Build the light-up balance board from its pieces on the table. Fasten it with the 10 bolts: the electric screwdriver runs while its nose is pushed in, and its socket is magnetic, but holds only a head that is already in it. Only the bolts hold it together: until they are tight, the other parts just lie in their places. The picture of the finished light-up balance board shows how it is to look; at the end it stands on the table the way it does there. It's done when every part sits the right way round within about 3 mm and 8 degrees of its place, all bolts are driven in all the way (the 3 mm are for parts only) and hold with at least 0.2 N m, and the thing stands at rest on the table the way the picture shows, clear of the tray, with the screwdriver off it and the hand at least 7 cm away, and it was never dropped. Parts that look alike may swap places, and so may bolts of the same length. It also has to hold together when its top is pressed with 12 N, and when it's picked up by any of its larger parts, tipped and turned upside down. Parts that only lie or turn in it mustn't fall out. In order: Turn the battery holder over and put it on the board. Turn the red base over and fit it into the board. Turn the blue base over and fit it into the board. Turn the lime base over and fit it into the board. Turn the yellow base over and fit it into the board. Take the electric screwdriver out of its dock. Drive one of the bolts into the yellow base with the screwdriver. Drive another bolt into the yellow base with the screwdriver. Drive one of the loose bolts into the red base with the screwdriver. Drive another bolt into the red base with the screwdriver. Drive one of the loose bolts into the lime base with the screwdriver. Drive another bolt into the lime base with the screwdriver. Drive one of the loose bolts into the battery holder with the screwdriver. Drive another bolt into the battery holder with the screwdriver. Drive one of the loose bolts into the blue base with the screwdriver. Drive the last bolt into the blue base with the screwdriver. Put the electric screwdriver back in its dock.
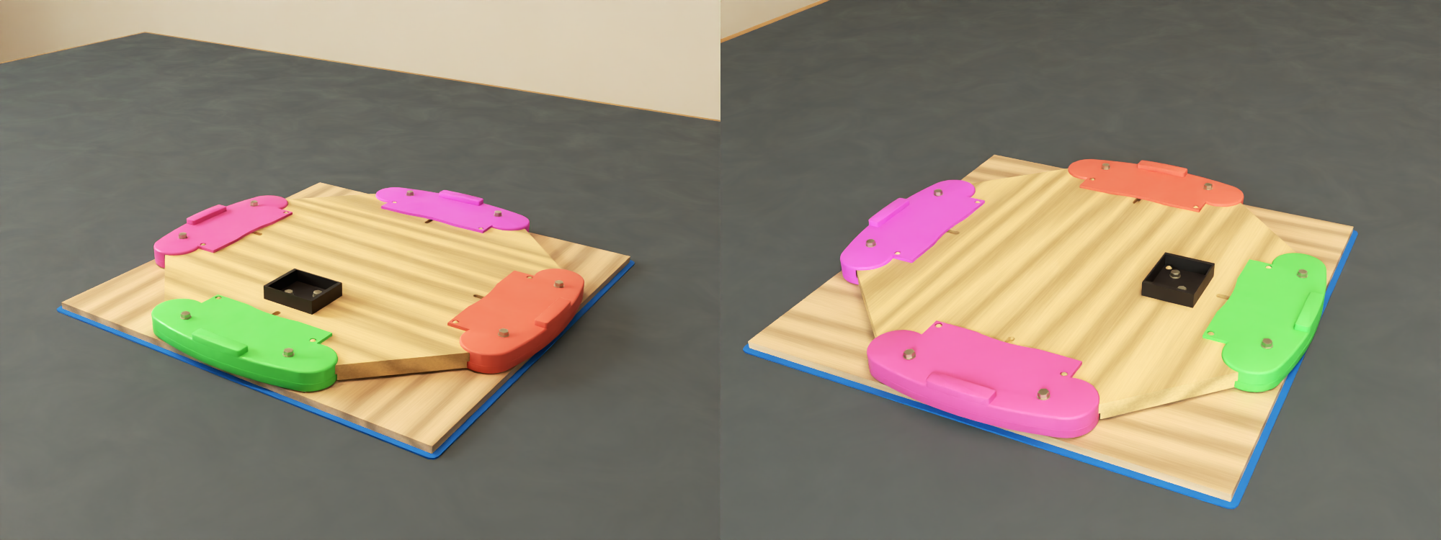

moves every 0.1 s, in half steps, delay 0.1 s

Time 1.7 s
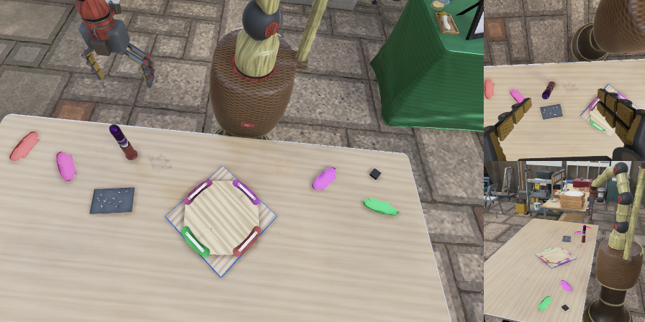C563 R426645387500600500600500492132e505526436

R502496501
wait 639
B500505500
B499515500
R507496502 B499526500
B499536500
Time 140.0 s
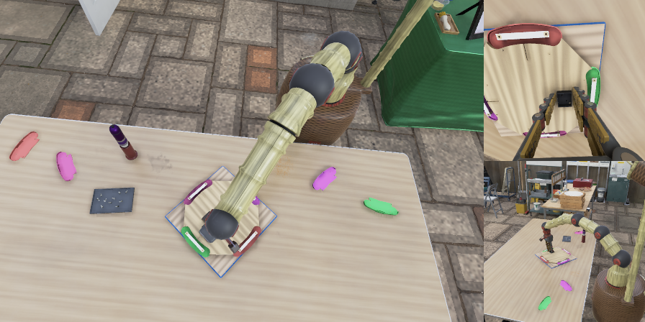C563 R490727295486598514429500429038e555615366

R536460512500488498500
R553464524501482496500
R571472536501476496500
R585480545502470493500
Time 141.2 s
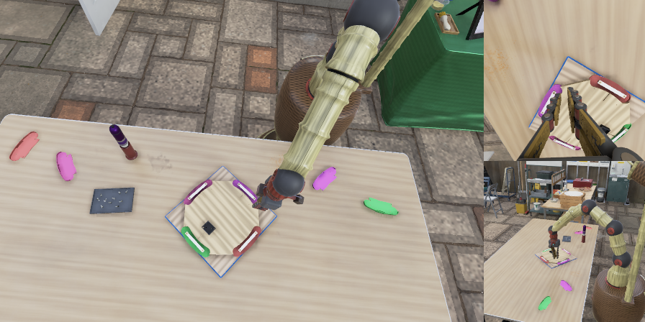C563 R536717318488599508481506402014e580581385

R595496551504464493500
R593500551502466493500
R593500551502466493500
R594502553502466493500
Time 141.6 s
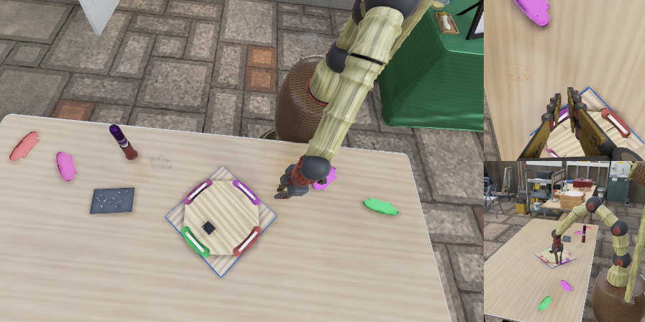C563 R556717329490599507508508401014e590574393

R594502555502464493500
R594500555504464493500
R596500552504466493500
R595502551502466493500
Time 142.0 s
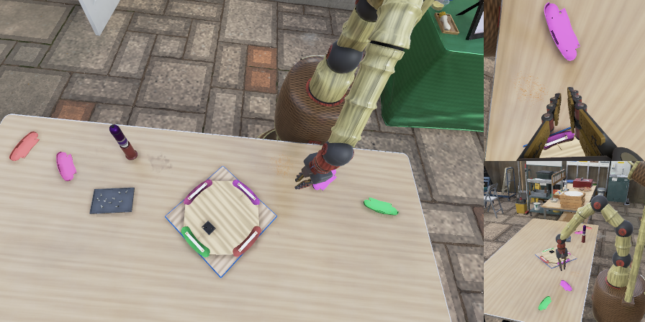C563 R576718340492599507534509406014e599569401

R593506551502466493500
R587510551502468493500
R572518542503474495500
R556526534501480496500
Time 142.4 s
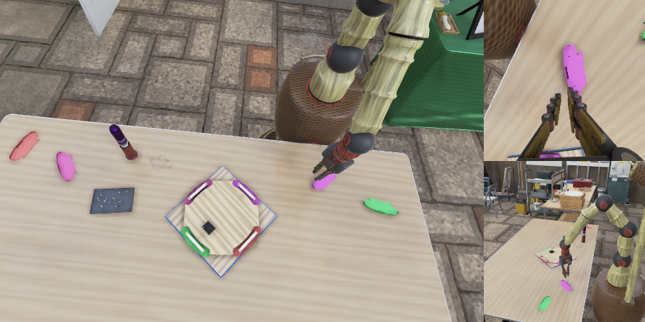C563 R596720351493600506556509417014e607566407

R534532520501486496500
R513532511
R501526504
R499516502
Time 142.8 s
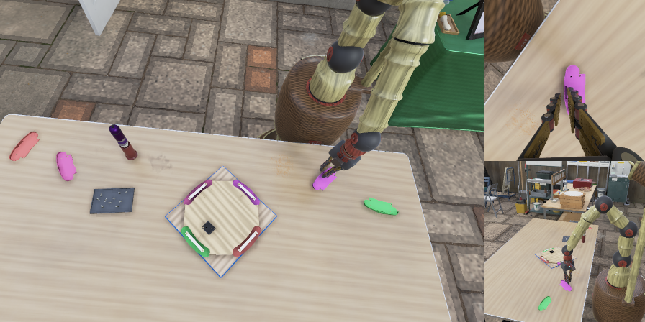C563 R604726356494600506565509424014e610568405

R499506502
hold
hold
hold
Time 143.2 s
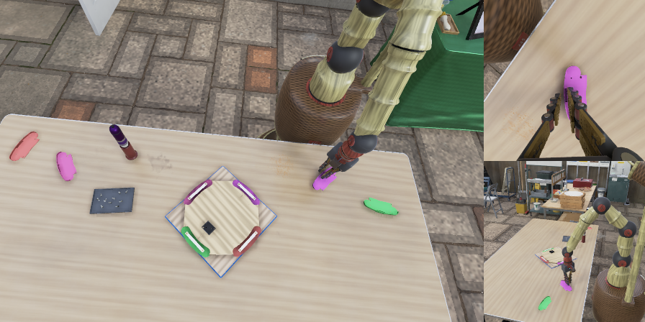C563 R604729356495600506564508424014e610569403

R498498500
hold
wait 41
R499498502500498500500
R499504502
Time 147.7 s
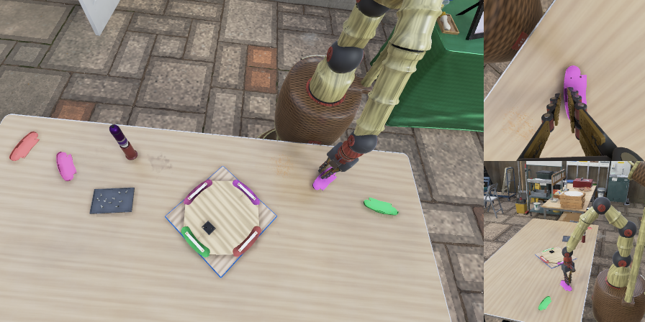C563 R604729356495600506564508424014e610569403

R499510502
R498512500
R496512501
R497508503
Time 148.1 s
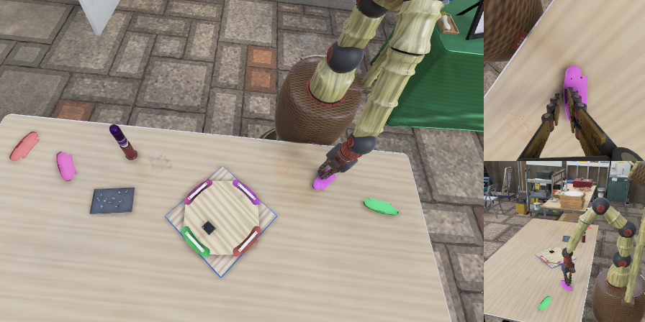C563 R604731356495600506565508424014e610570401

R497504503
hold
hold
R499500502500500500486
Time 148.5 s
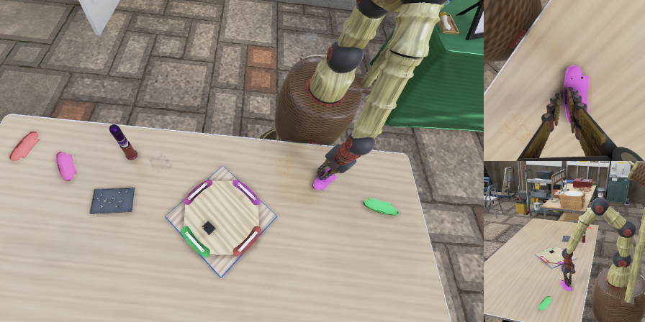C563 R603733356495600506565508424014e609571400

hold
hold
hold
hold
hold
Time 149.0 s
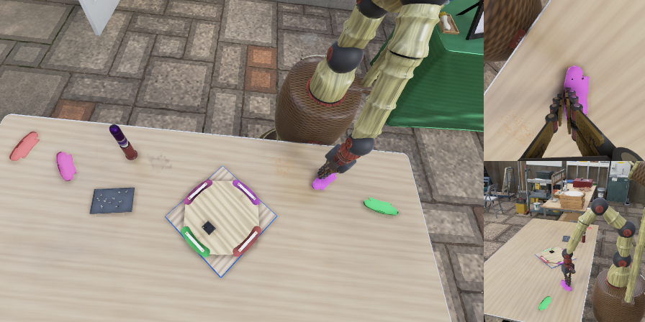C563 R603733356495600506565508424004e609571400

hold
hold
hold
hold
